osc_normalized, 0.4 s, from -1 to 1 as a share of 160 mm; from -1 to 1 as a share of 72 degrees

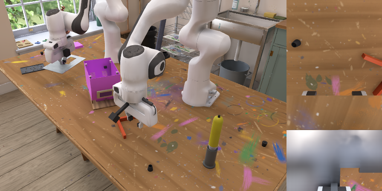R 478 -277 141, -3 -3 -100, -94 -35 4, 8. L 556 428 160, -1 -1 -100, 0 -100 1, 42. Camera 1031 974 735, -58 -61 -54, -73 69 0

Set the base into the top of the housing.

[-0.082, 0.287, 0.444, -0.002, -0.015, -0.299, 1.00, 0.081, 0.418, -0.399, 0.000, 0.000, 0.000, -0.05]
